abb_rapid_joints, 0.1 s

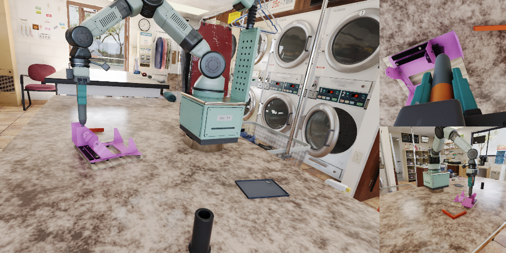R joints 23 47 33 91 -31 50 14, 537 -45 201, 1 0 -100, 13 -99 0, 30. Camera 500 835 371, -42 -86 -28, -91 41 10
MoveAbsJ [23.1,47.3,32.7,91.2,-31.1,50.3,13.9], vmax, fine, tool0;
g_MoveTo 29.6;

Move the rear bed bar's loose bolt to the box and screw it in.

MoveAbsJ [23.2,47.6,32.6,91.2,-31.1,50.2,13.8], vmax, fine, tool0;
g_MoveTo 0.0;
